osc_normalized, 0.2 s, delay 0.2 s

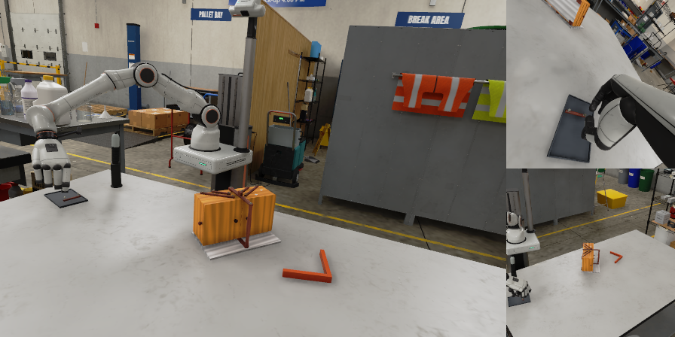R 725 -87 39, 1 0 -100, 26 97 0, 3, tips 24 49 154, 26 85 156, 9 62 105, -14 57 94, -30 55 85. Base. Camera 1173 1024 503, -81 -51 -30, -56 82 10

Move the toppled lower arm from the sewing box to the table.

[-0.054, 0.018, -0.050, -0.004, 0.002, 0.160, 0.97, 0.000, 0.000, 0.000, 0.000, 0.000, 0.000, 0.000, 0.000, 0.000, 0.000, 0.000, 0.000, 0.000, 0.000, 0.000, 0.000, 0.000, 0.000]
